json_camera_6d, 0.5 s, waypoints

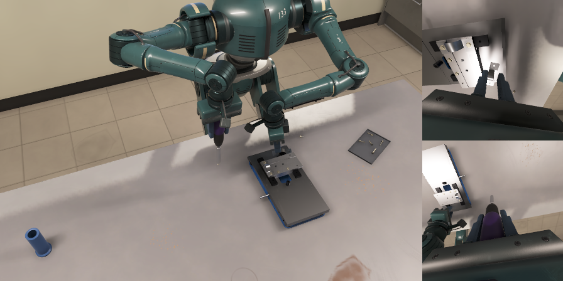R 20 -27 1084, -2 61 79, -93 27 -24, 35. L 230 20 1330, 21 65 73, -2 -74 67, 22. Base. Camera 1091, 0 -66 -75
{"right": {"position": [0.020, -0.027, 1.084], "rotation": [0.361, 0.740, -0.568, -0.932, 0.274, -0.235], "gripper": 0.035}, "left": {"position": [0.230, 0.020, 1.330], "rotation": [-0.978, 0.150, 0.142, -0.017, -0.744, 0.668], "gripper": 0.022}, "base": [0.000, 0.000, 0.000]}

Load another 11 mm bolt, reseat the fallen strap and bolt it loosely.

{"right": {"position": [0.020, -0.028, 1.083], "rotation": [0.361, 0.741, -0.566, -0.932, 0.275, -0.235], "gripper": 0.000}, "left": {"position": [0.235, 0.035, 1.347], "rotation": [-0.977, 0.156, 0.149, -0.017, -0.743, 0.669], "gripper": 0.022}, "base": [0.000, 0.000, 0.000]}
